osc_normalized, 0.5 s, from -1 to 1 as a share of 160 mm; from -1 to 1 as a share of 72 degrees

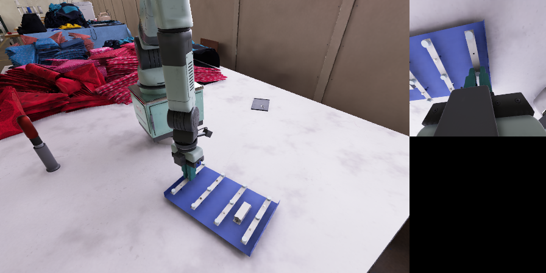R 331 -93 50, 1 0 -100, -95 -32 -1, 12. Camera 772 -308 553, -69 44 -58, 56 83 -3

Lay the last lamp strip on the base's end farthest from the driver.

[-0.005, -0.004, -0.023, -0.001, -0.016, 0.000, 0.92]
